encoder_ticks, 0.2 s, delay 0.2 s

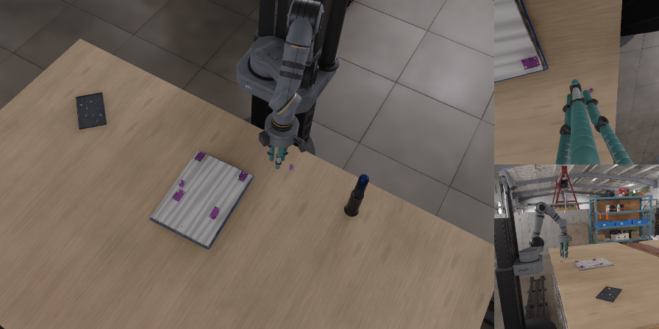R joints -67 51 6 132 -13 49 60, 361 210 60, 1 0 -100, -84 -54 0, 26. Torso joints 604. Base. Camera 1207 586 1475, -46 -27 -84, -52 85 2
1286,2633,2114,3545,1897,2610,2731,26,604,0,0,2048

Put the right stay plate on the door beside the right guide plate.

1247,2582,2124,3595,1914,2542,2616,26,604,0,0,2048
